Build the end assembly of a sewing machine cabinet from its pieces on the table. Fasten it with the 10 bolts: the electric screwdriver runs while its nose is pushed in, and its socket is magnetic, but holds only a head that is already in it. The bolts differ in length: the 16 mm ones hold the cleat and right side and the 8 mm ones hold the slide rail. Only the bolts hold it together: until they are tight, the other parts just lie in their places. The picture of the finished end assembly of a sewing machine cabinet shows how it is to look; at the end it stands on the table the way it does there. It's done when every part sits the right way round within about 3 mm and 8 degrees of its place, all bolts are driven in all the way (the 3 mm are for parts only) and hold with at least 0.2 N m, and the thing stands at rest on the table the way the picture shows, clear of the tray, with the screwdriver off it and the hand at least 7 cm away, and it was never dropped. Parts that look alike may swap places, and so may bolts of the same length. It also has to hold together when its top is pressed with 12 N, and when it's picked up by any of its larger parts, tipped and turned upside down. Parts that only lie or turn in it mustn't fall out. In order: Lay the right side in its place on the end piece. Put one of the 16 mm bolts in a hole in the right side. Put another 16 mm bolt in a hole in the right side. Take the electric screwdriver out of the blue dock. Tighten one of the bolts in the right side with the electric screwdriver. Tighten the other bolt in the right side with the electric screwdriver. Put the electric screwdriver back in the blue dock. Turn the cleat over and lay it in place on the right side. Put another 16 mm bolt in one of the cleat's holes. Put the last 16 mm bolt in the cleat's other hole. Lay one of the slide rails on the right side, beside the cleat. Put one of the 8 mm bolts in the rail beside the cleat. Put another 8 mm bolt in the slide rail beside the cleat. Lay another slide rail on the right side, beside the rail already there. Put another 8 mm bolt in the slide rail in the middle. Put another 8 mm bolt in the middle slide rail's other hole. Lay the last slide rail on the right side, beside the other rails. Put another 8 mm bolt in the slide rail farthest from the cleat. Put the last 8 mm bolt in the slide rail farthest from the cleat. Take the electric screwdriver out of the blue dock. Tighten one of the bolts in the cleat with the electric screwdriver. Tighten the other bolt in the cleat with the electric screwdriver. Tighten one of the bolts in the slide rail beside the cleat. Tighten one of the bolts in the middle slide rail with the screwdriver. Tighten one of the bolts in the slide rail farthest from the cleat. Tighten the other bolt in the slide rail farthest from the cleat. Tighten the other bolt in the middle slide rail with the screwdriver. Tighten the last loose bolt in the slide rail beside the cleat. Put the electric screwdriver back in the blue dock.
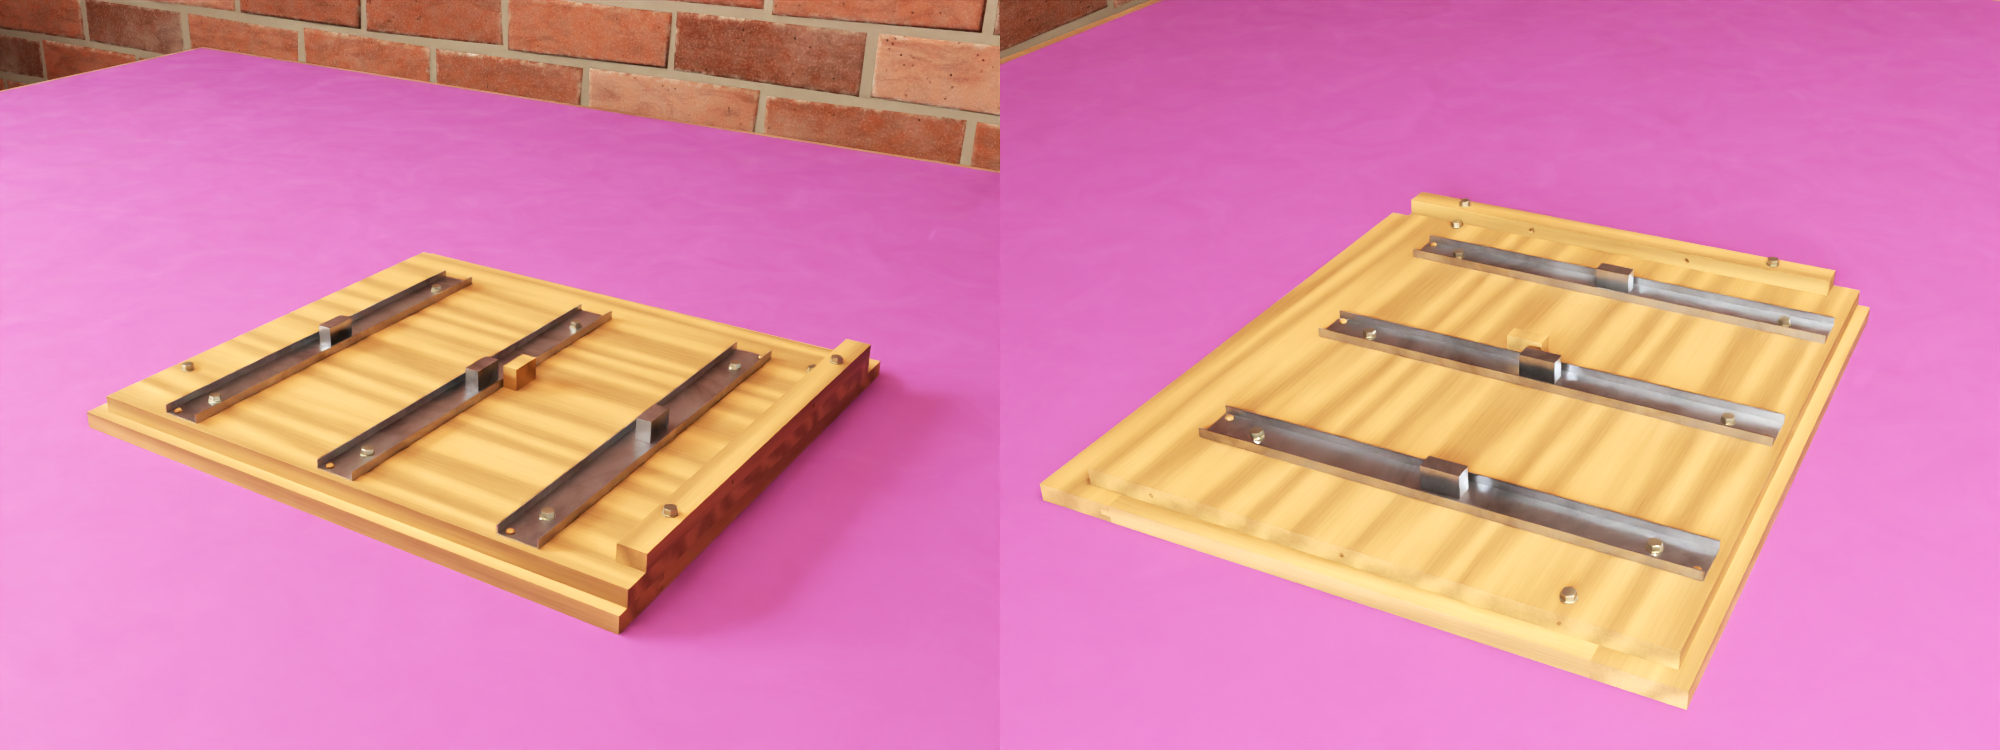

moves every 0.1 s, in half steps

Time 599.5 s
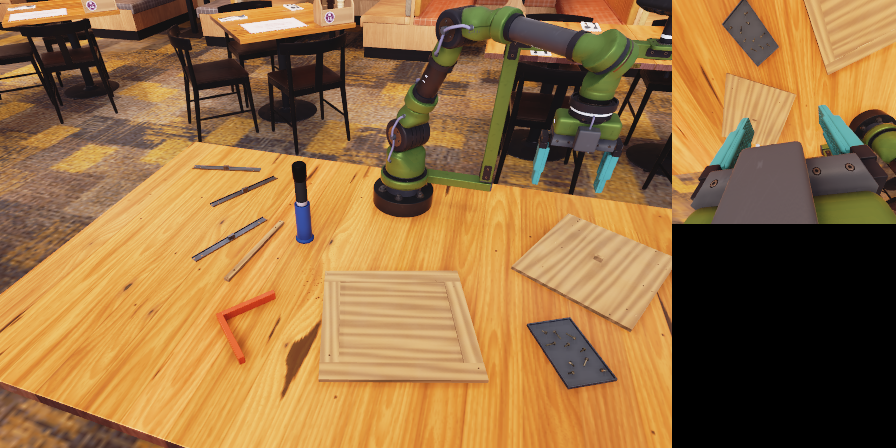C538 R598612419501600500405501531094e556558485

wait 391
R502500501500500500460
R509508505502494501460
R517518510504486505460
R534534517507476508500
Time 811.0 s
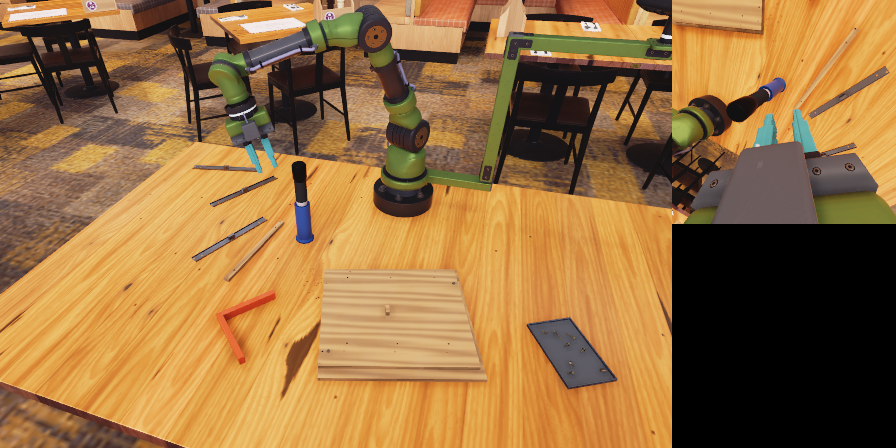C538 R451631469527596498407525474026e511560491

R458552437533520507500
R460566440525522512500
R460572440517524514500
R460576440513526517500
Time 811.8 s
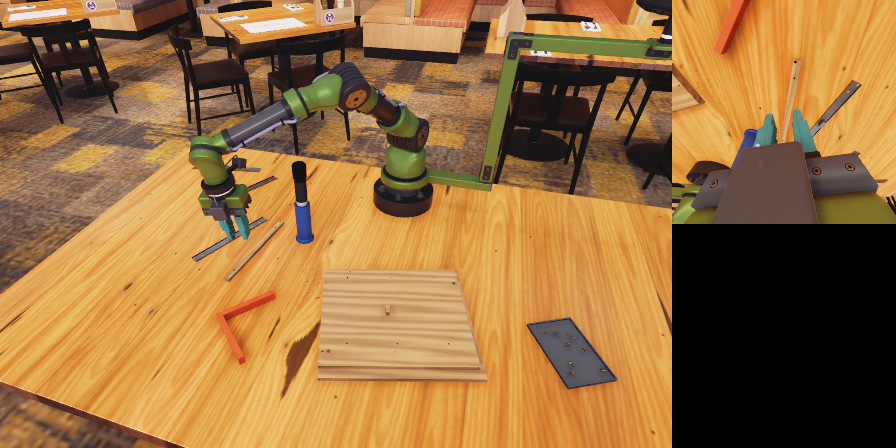C538 R435661444510599510402508518026e499581466

R463578449490538517500
R464568454488536516500
R472552465488530514500
R482536476491520508500
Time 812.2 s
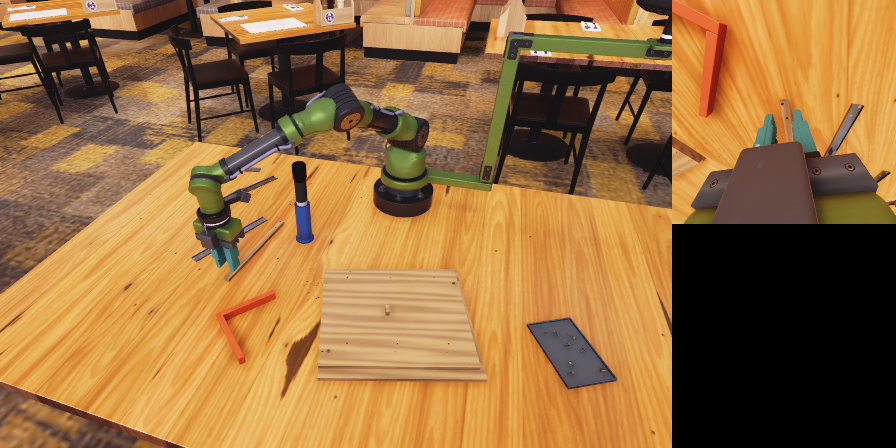C538 R429675435502600501408501540026e496590461

R489520487494512506500
hold
hold
hold
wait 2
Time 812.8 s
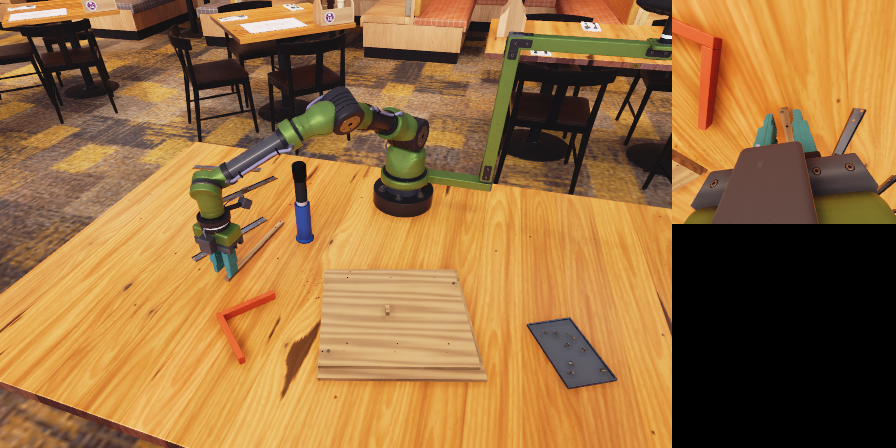C538 R428676434500600500410500543026e496591460

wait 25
R500502500
R500508500
R500514500
R500522500
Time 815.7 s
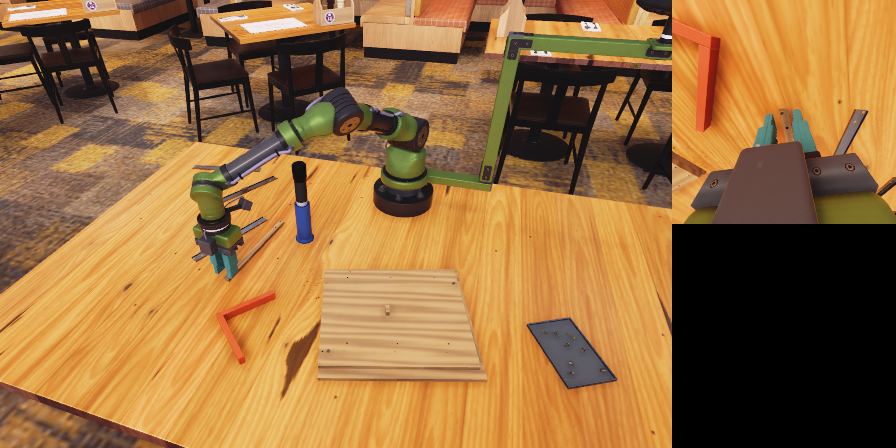C538 R428678434500600500410500543026e496592460

R500528500
R500524500
R500516500
hold
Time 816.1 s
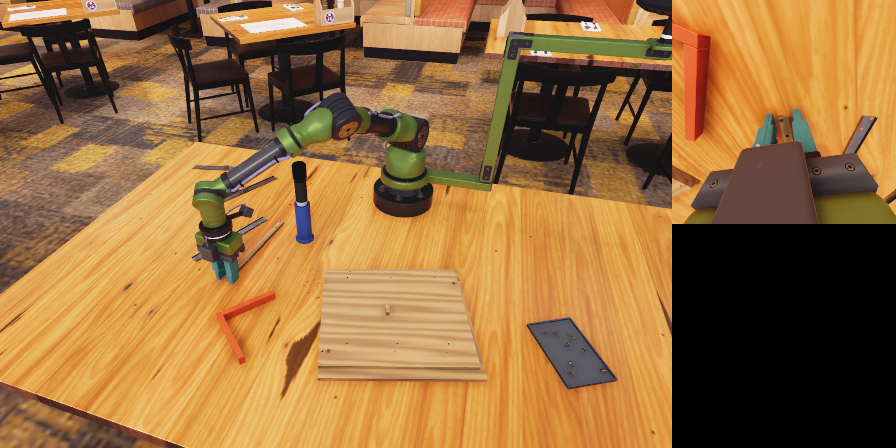C538 R428683434500600500410500543026e495594459

hold
R500500500500500500497
R500500500500500500509
hold
hold
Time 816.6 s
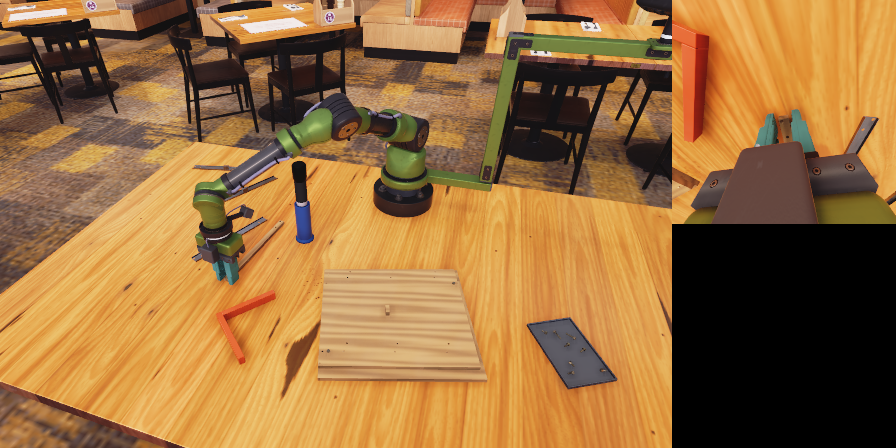C538 R428683434500600500410500543024e495594459

R501500498500500500497
hold
R500500500
R500500500500500500497
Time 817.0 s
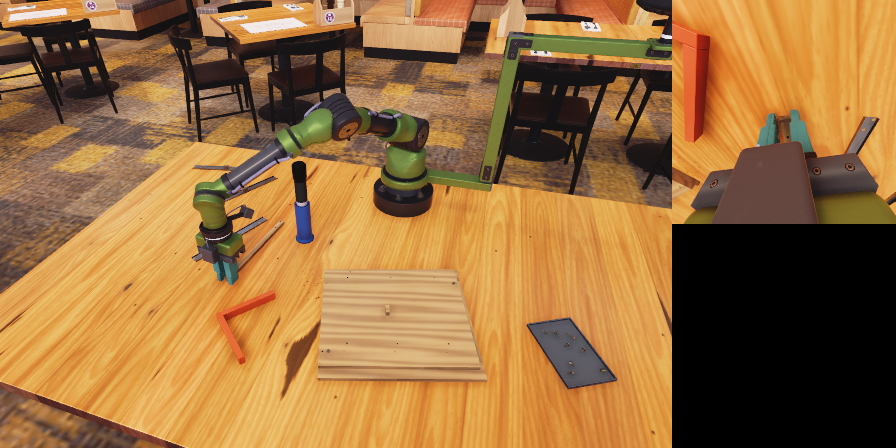C538 R428683433500600500410500543017e495594459

hold
R500500500500500500497
hold
R500500500500500500497
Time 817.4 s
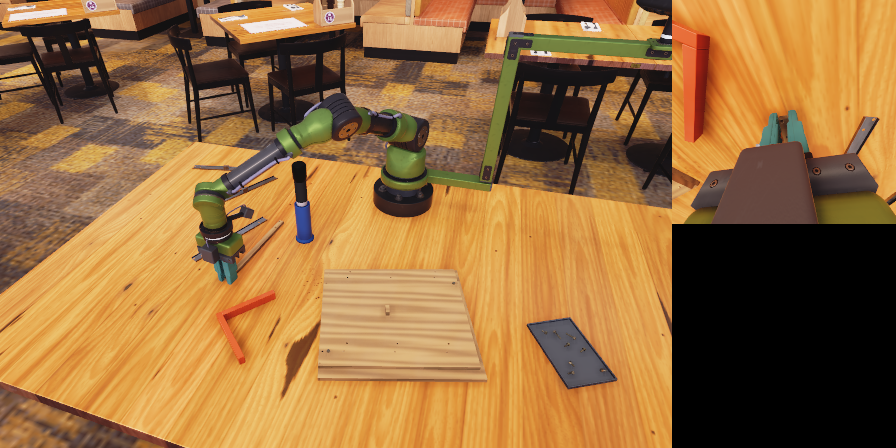C538 R428683433500600500410500543013e495594459

hold
hold
R500500500500500500496
R500500500500500500509
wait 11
R500498500
R500494500
R500484500
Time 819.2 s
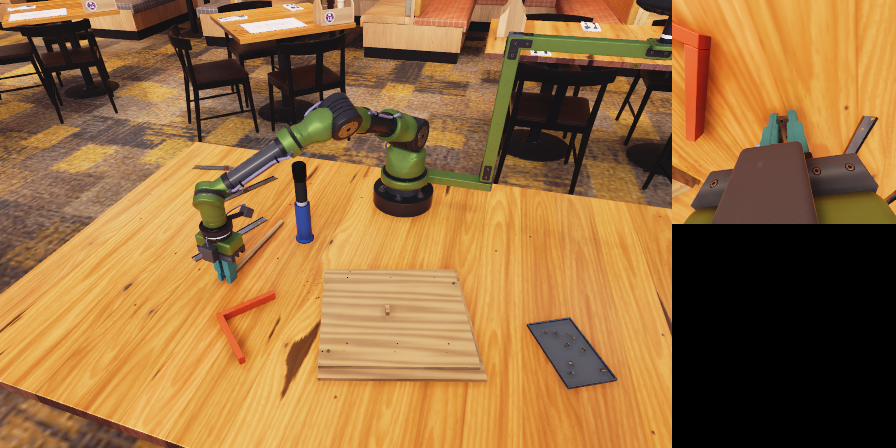C538 R428682433500600500410500543013e495594459

R499474502
R500458500
R503446499499498497500
R508434498499496495500
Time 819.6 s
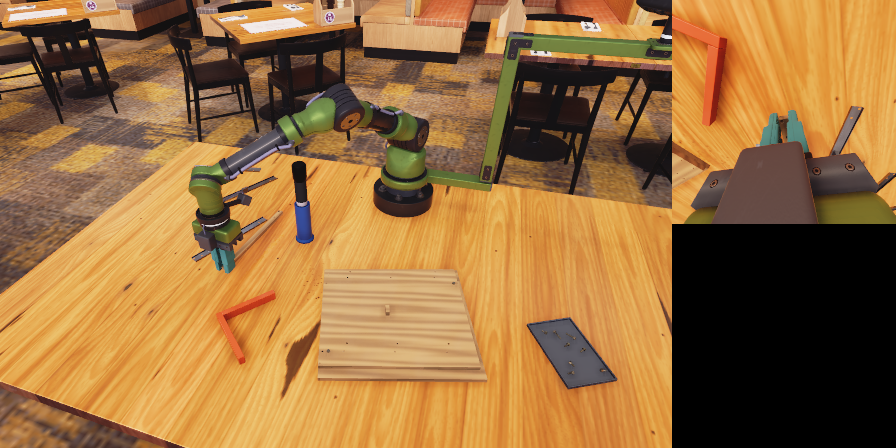C538 R428672433501600499409501542013e496590461

R515426497496496491500e509474512
R526418494495492485500
R536414493493488480500
R542412494492486477500
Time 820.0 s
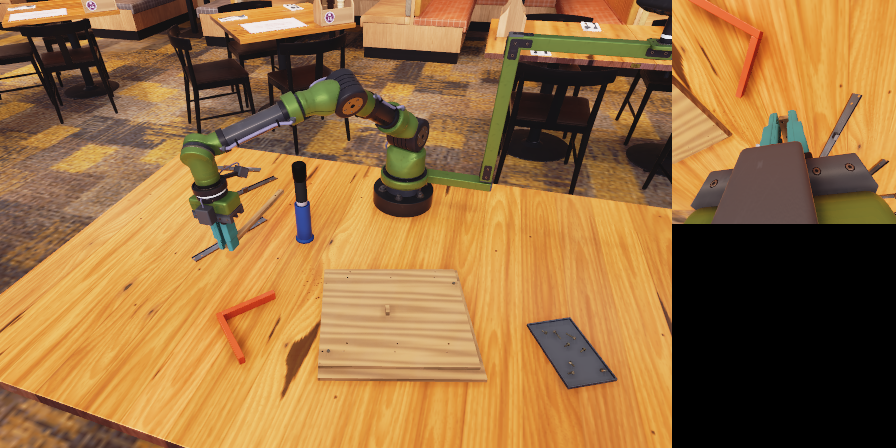C538 R435655432512599495408513536013e498584465

R545410494491484476500
R546408492489484475500
R546406492489484475500
R548408493487484474500
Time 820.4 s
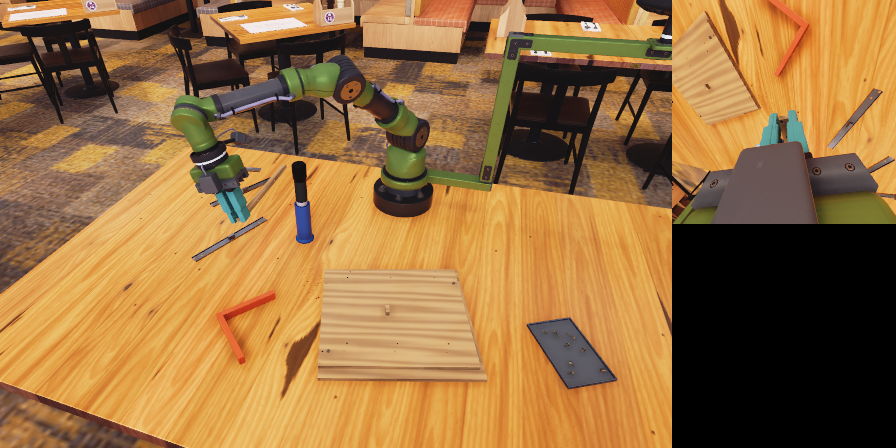C538 R444635431530595490408531523013e497579471

R548410493487484474500
R552412493484482475500
R560414493481480473500
R568420490477478468500
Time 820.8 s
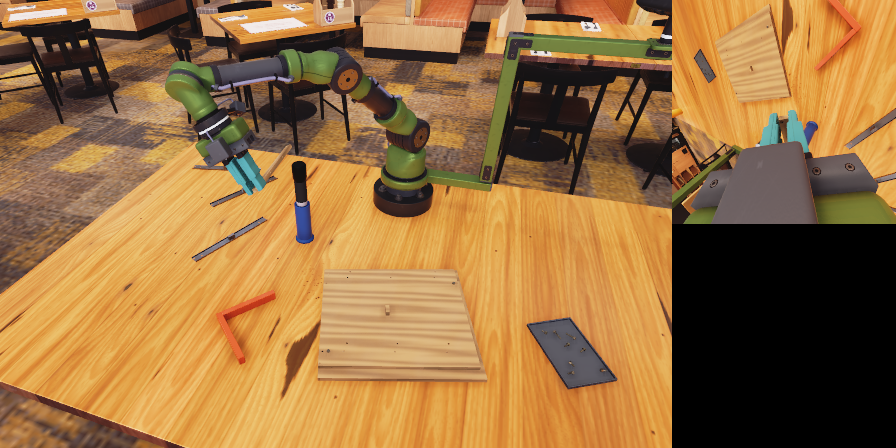C538 R456616429549586484414550505013e495576476

R570426490473478466500
R573436489472476465500e491482539
R576442488469476466500
R578448489466476467500e499480541
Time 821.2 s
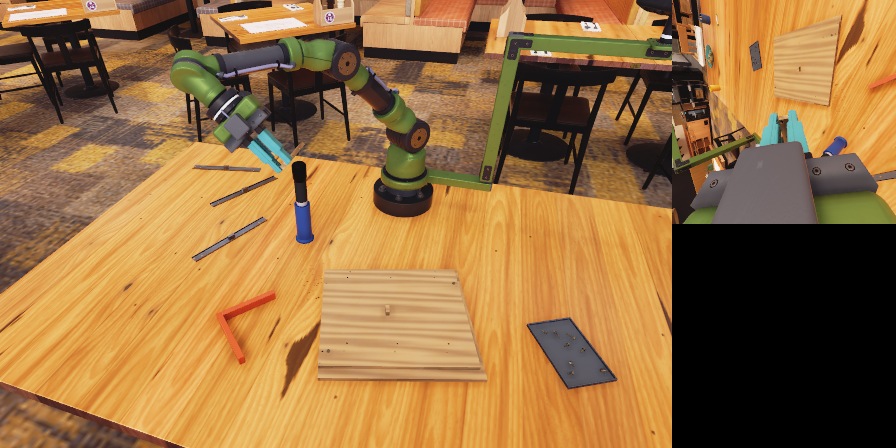C538 R472603427571567477430568478013e494573483

R578454489463478467500
R578462489462480469500e505480535
R576474488461480471500
R576492488461480471500
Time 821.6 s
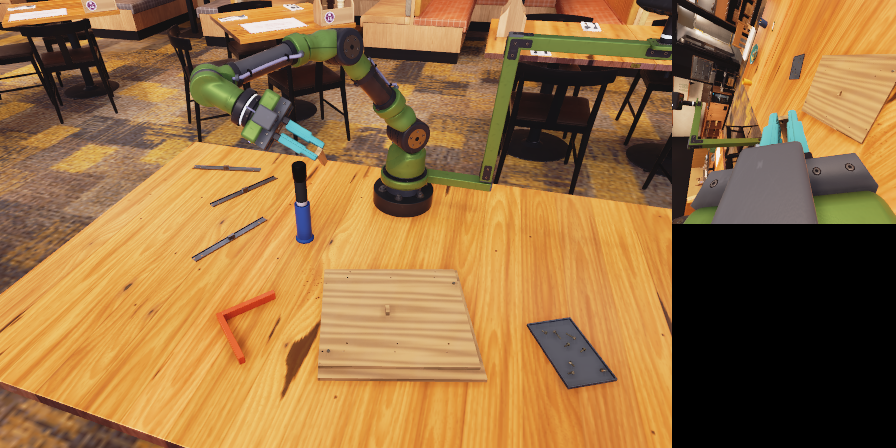C538 R488596424587542474451570449013e496568490

R576508488460482473500
R576520488459482474500
R573528489459484474500
R573534489458486473500
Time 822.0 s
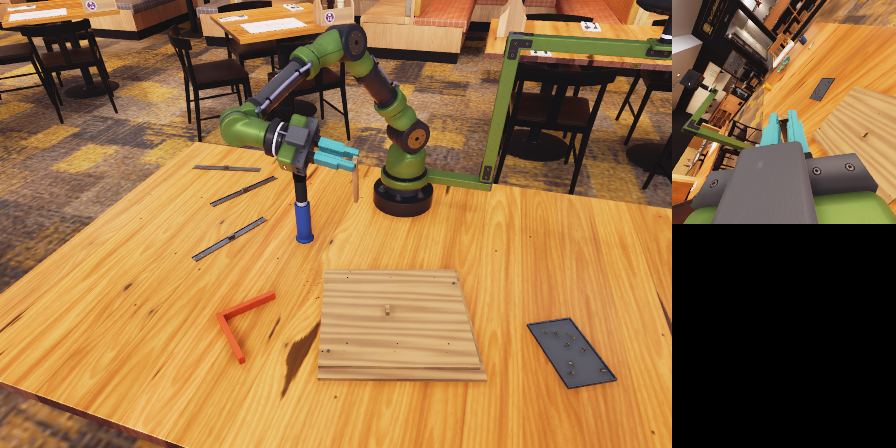C538 R505600422596516477472558424013e498567491

R573536489457486475500
R573536489456486477500
R573538489456488477500e465532485
R574538487456490477500e451546488
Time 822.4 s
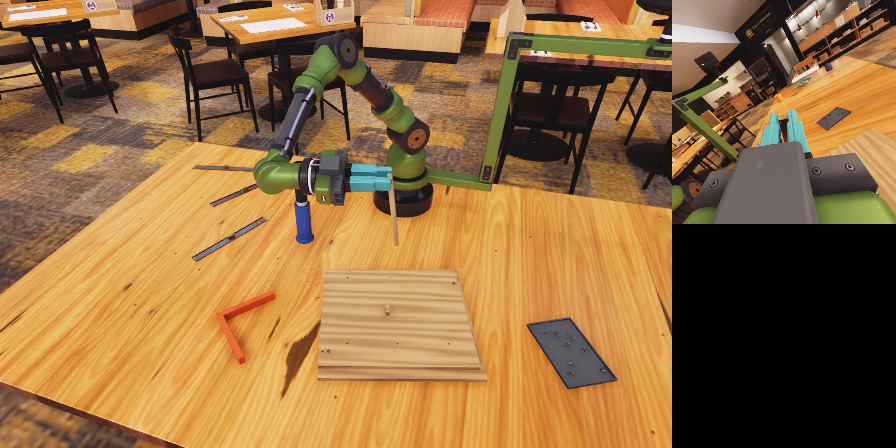C538 R521608419599492485489533406013e493571488

R571538488457490478500e438562487
R568536490459492479500e437572485
R561532491463494481500e444578482
R546526492471496486500e458568481
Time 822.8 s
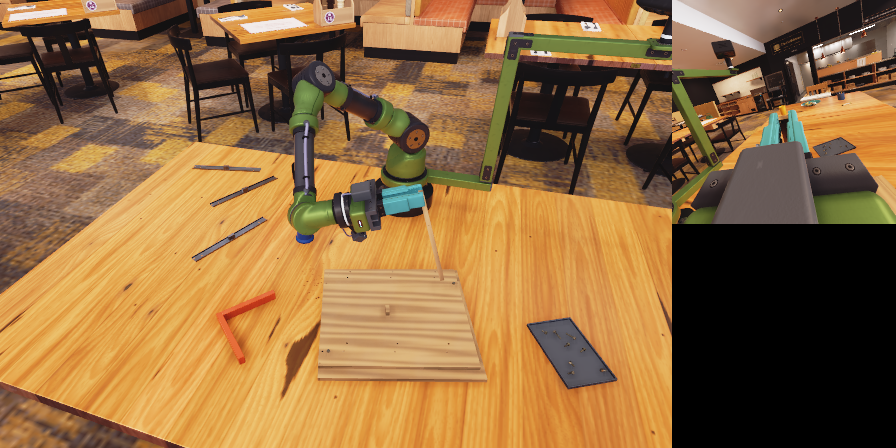C538 R535615417596474496498506400013e481585485

R531518495483496490500
R515510497491498495500
hold
Re496504502
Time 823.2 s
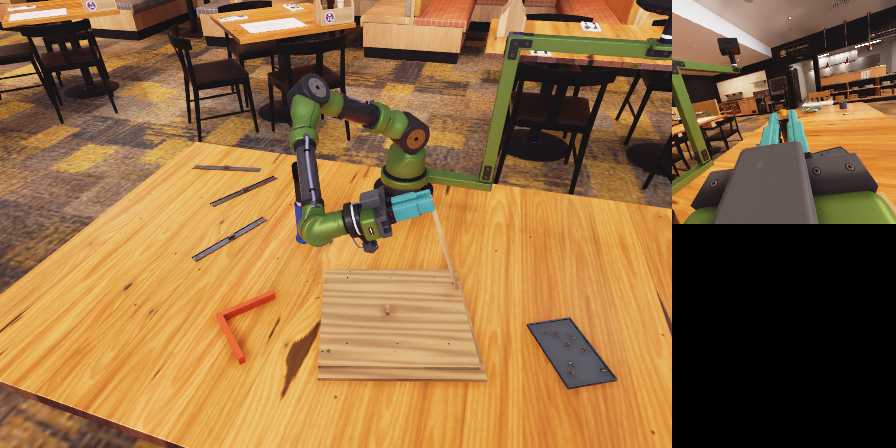C538 R538617416595470499499500400013e478592482

hold
hold
hold
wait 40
R497504501e494508503
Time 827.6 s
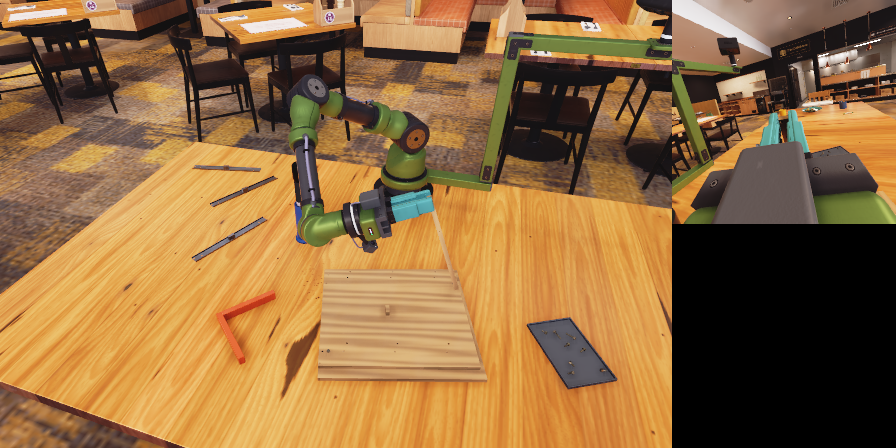C538 R537617416595470499499500400013e477592483

R493508500
R485516498e482528508
R478520499499500502500
R472522500
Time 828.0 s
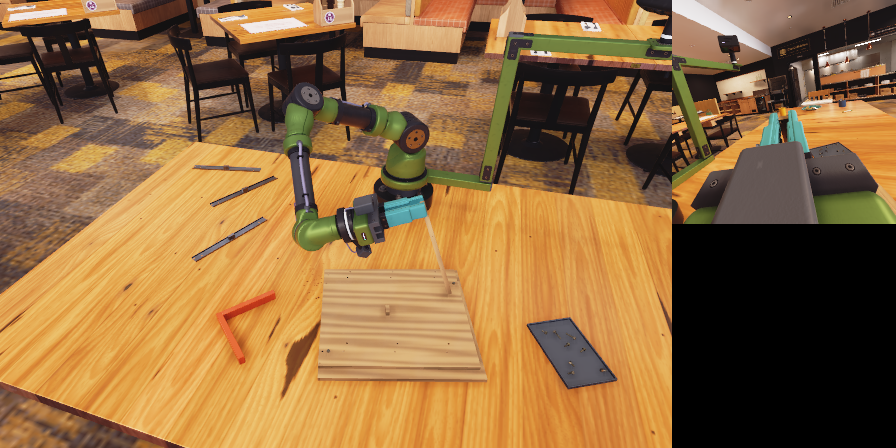C538 R534621416596471499499500400013e474597484

R471520502500500507500
R467520502501500519500
R467520502502500533500
R465520501500500544500
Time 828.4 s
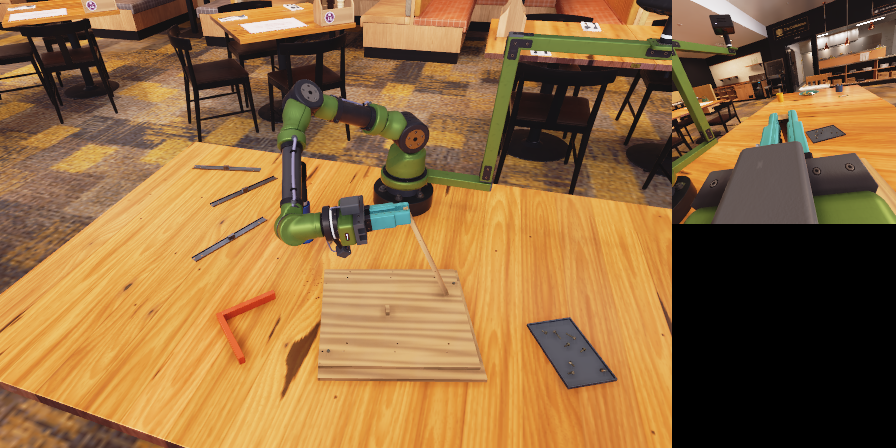C538 R527625417599487499499500400014e474596486

R462522501501500551500
R455530502501500554500
R446538501501500554500
R443546499501498551500
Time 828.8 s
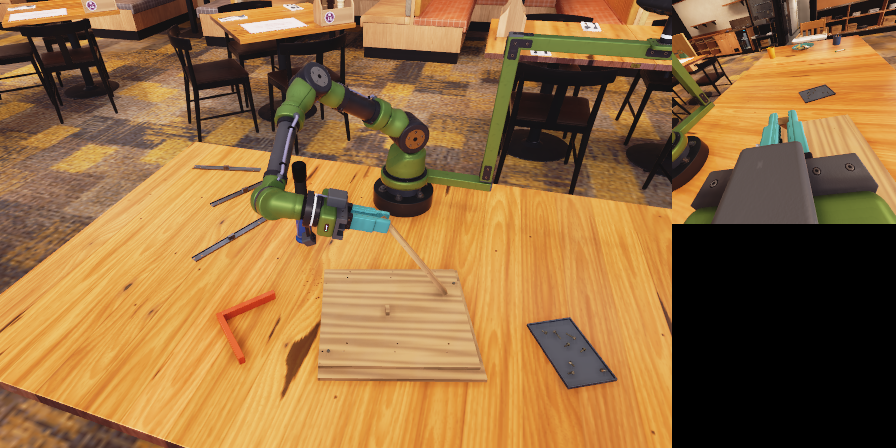C538 R516632417597526499499500400014e479587487

R443550499500498553500
R446556501501500554500
R451560502501500554500
R453562501500500553500
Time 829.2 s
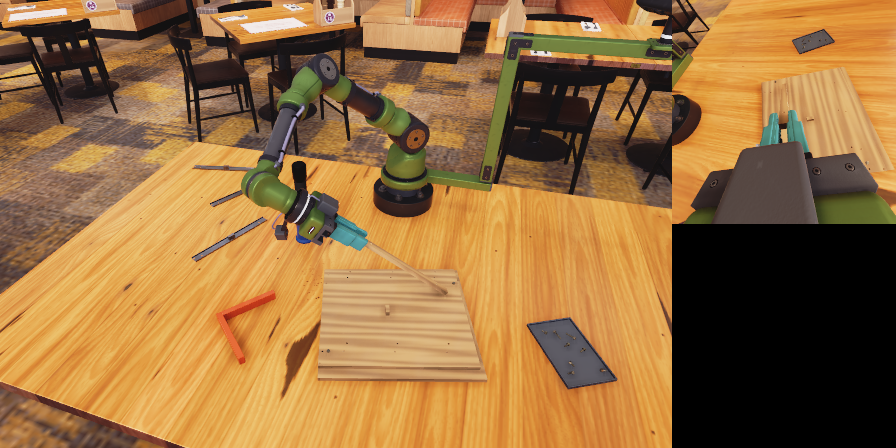C538 R505644417580561500499500400013e483582486

R456564500500500553500
R461568500501500554500
R465570501501500554500
R469572501501500554500
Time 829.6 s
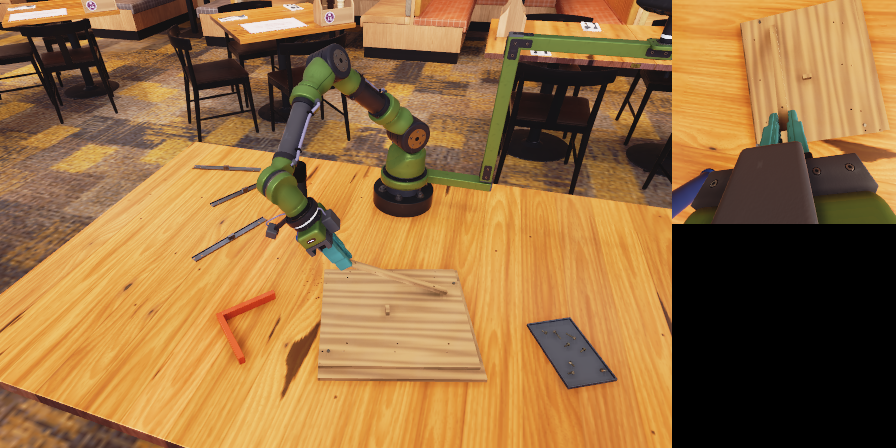C538 R497659417551586500499501400014e489576485

R472572500501500554500
R478572499500500556500e552474474
R482568499499500555500
R488556500499500546500
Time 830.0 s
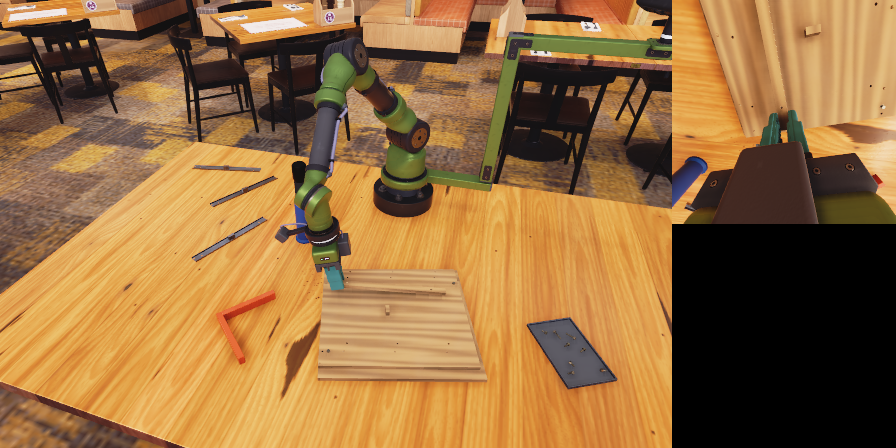C538 R492673417514599500498501400014e499571479

R493544500499500534500
R496528500501500519500
R497514501500500507500
hold
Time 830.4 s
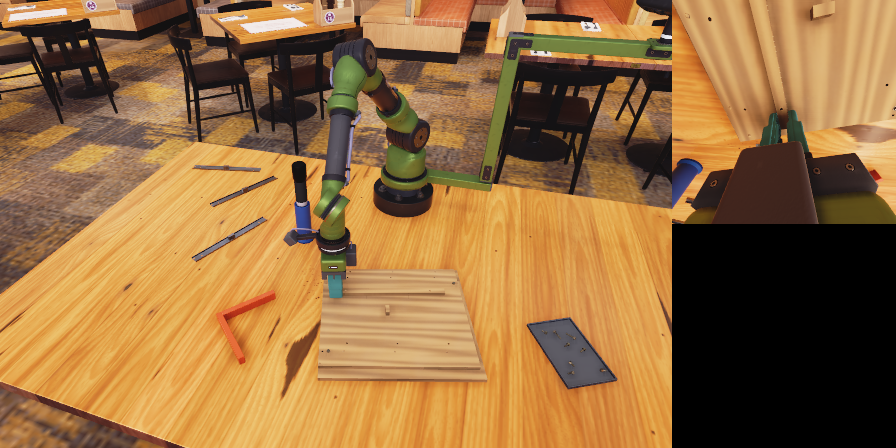C538 R491678417502600500498500400013e503571476

R499504502
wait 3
R500502500500500500515
R500502500500500500510
hold
hold
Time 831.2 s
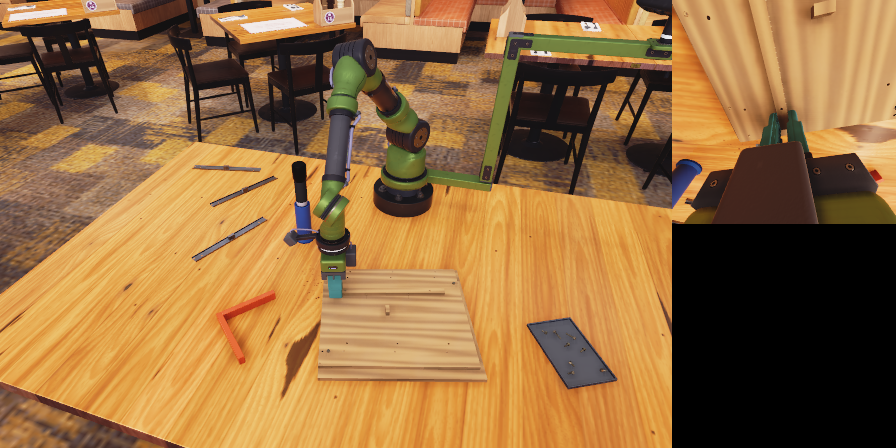C538 R491679417502600500498500400016e503571476

hold
hold
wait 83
R500498500
R500496500
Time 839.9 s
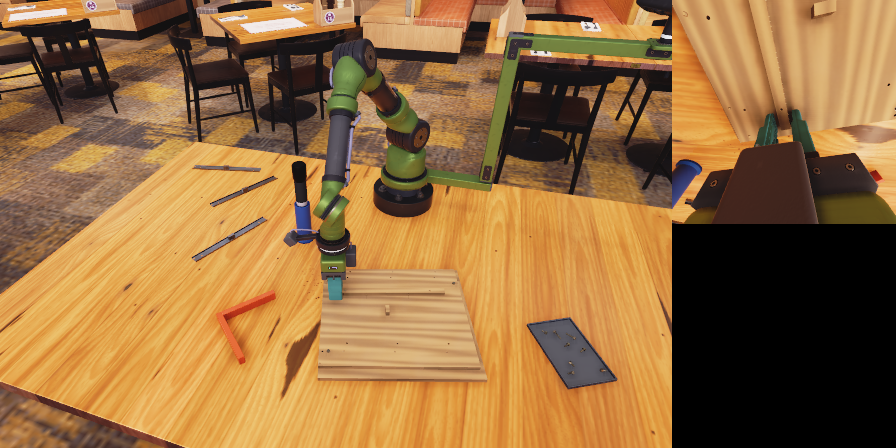C538 R491679417502600500498500400023e503571476

R502490501
R501480503502504501500
R501476505502512501506
R505474507502524501500
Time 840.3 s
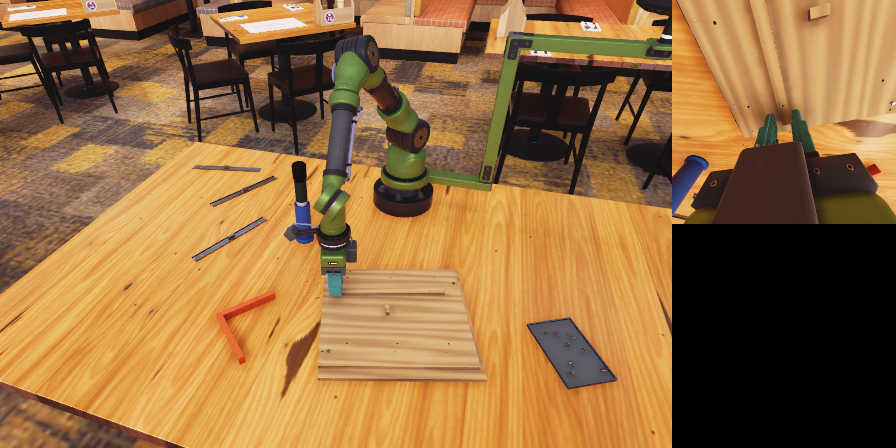C538 R491675418501600501494501400023e505569477

R509480512503538502500
R510486515505550503500
R511490518505558503497
R512490519504560505500
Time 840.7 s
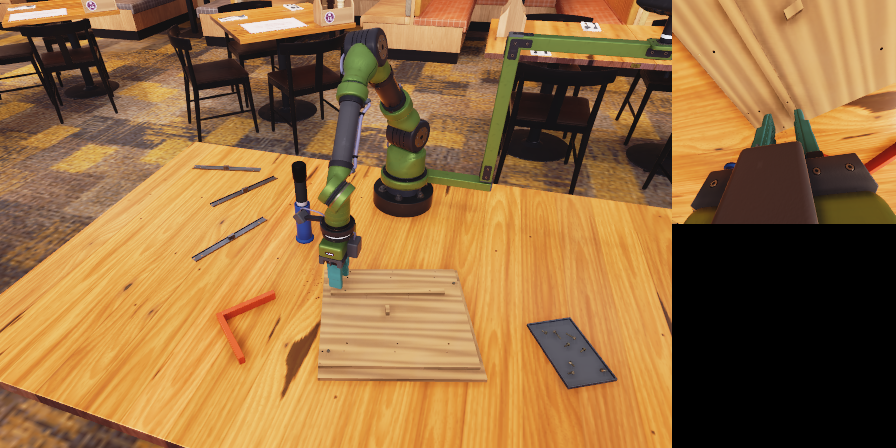C538 R493671421500600503461503408029e509566478

R511494520504562505500
R512494519504562505507
R512496519501562505500
R513494517501562505500
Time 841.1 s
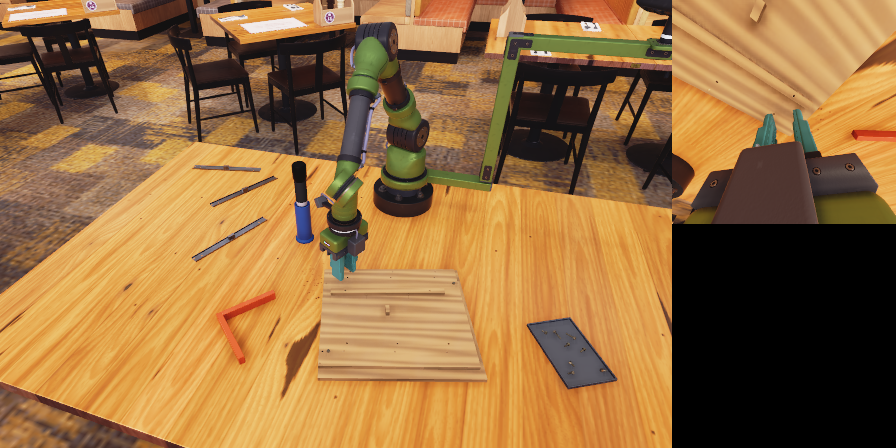C538 R496670425499600506424503435026e515563479

R512496519501562505500
R512496519501560505500
R512496519500560504500
R511496518499562506500
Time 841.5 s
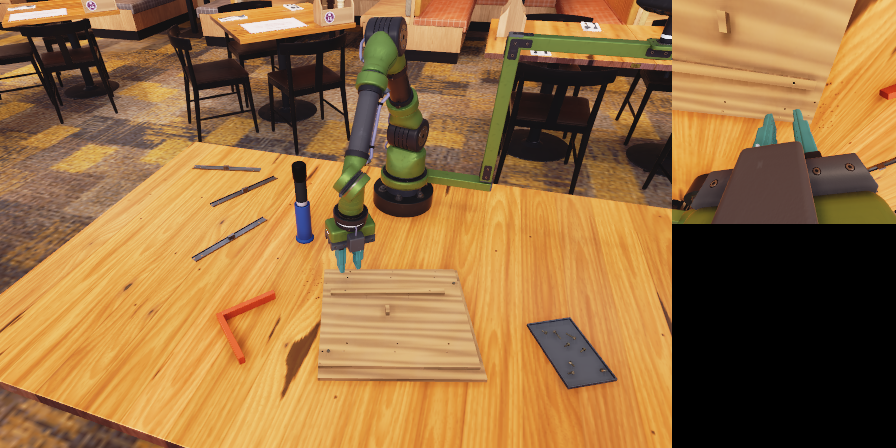C538 R499669429498600507403500474026e519561481

R511498520499562506500
R512500519497562505500
R511500518495562504500
R511498518498562503500
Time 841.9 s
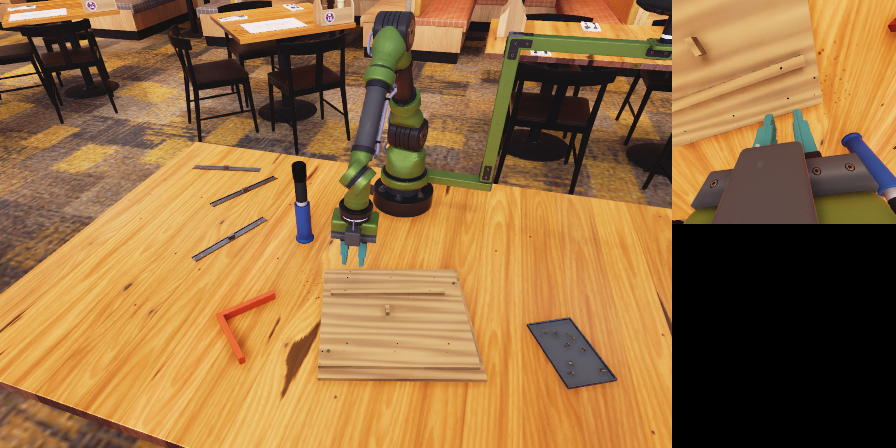C538 R501669433497600506402496520026e524559483

R512498519498562503500
R511500520496562502500
R510500519496562502500
R511500518496560502500
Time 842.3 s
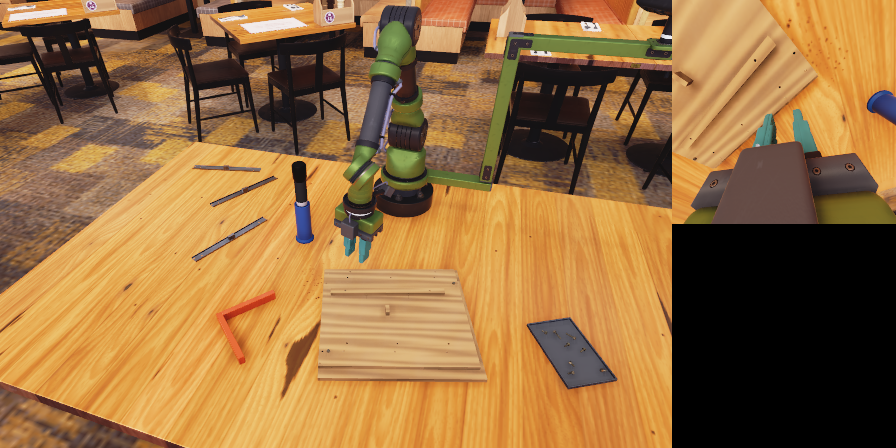C538 R504669437497600505421495561026e527557485

R512502519495560501500
R512502519495562501500
R511502518496562500500
R512502516496562500500
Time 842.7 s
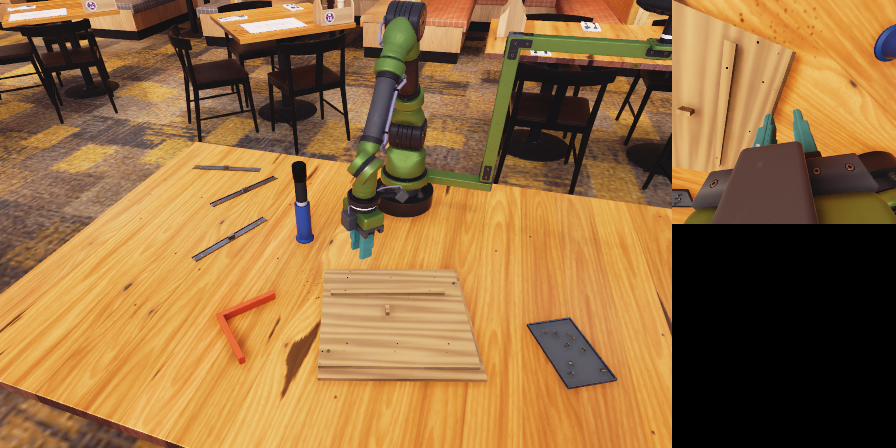C538 R506669441498600502456497590026e529556488

R512502516496558500500
R510502515497554498500
R508502514497544498500
R507502508498530499500
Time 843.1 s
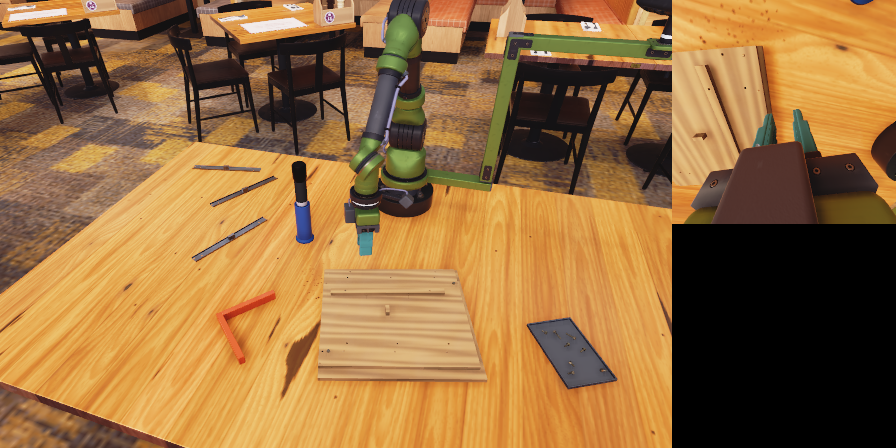C538 R508670444499600500494500600026e531555491

R504500505498516499500
hold
R499500502500502500500
hold
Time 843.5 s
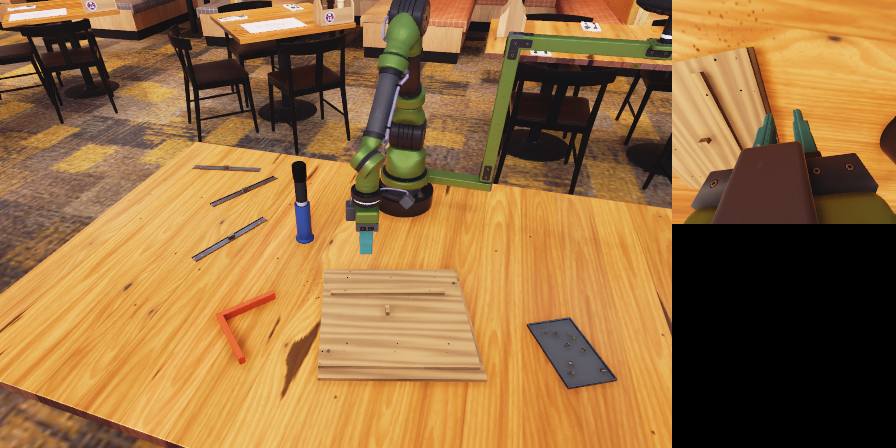C538 R509670445500600499502501600026e531554492

hold
hold
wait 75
R501500494
R506498485
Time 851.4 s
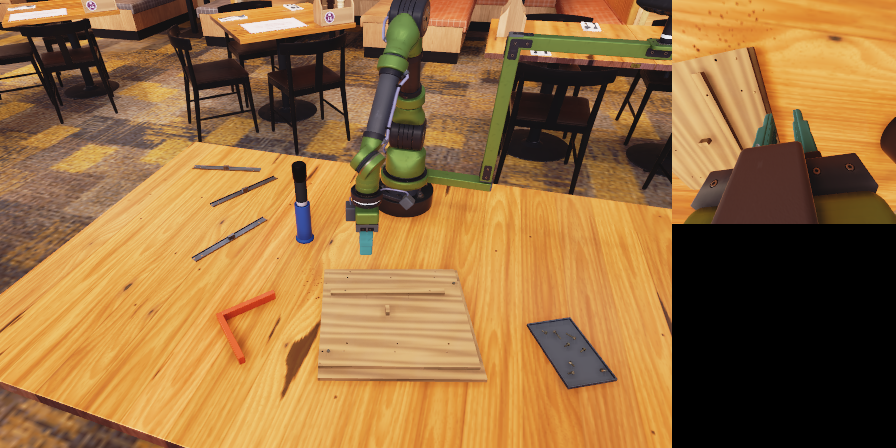C538 R509670444500600499502501600026e531554492

R511498472
R518498453
R525500436
R529502425
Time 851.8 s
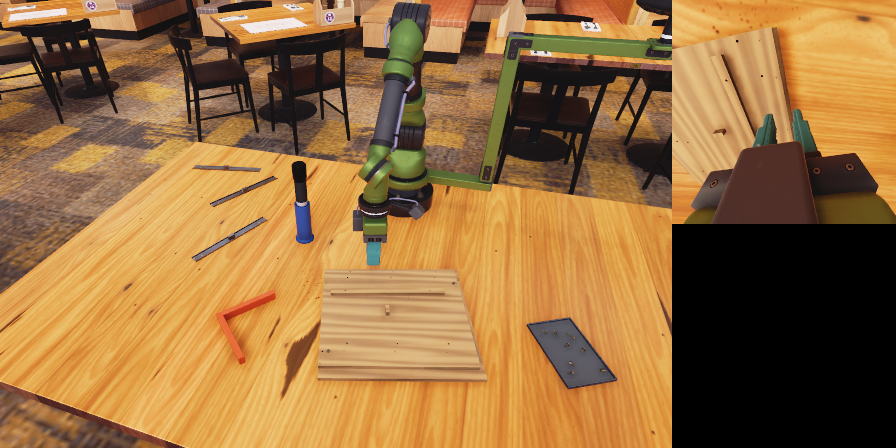C538 R513670433500600500501500600026e532556486

R531506421
R527510428
R523510444
R516508461
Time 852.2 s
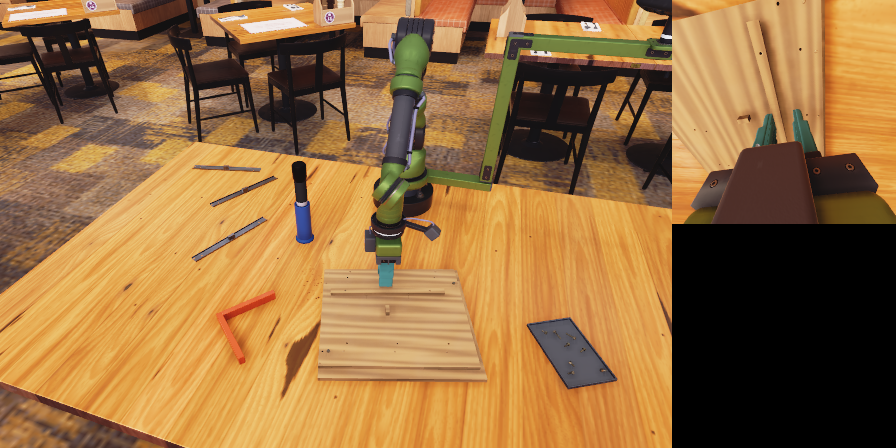C538 R519671419500600500501500600026e532561476

R511504476
R504502489
hold
hold
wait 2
